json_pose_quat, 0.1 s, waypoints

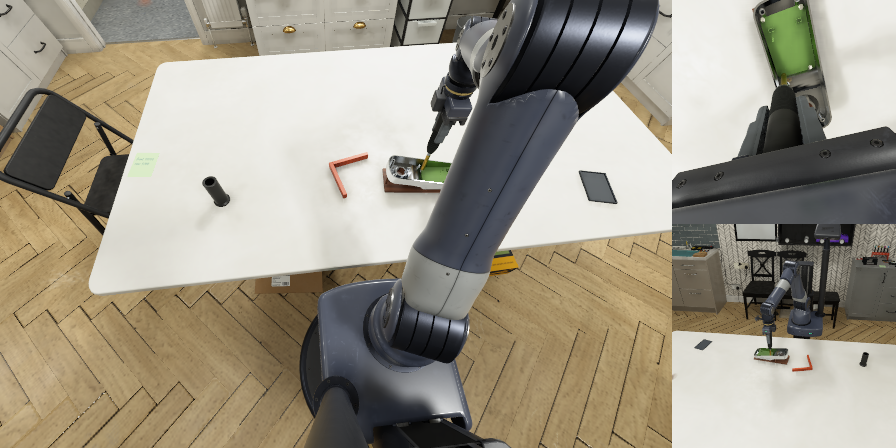R 513 -172 172, 0 1 -100, -99 10 0, 30. Base. Camera 5 147 676, 46 -4 -88, -10 -100 0
{"arm": {"position": [0.513, -0.172, 0.172], "rotation": [0.002, -0.670, 0.743, 0.004], "gripper": 0.030}, "base": [0.000, 0.000, 0.000]}

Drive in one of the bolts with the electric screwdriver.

{"arm": {"position": [0.513, -0.172, 0.171], "gripper": 0.000}}
